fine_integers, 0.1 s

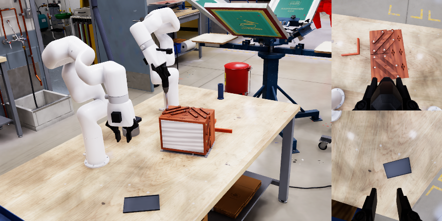R 399 -450 290, 0 0 -100, 91 41 0, 34. L 264 15 395, 50 9 -86, 16 -99 0, 32. Camera 1299 -1315 907, -57 73 -39, 80 59 -7
39934,-45015,29021,-17119,-26316,23,3431,26386,1458,39540,-29759,-2443,-8155,3190

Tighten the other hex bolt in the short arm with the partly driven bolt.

39933,-45019,29042,-17119,-26316,24,3431,26282,1619,38830,-29724,-2407,-8160,0
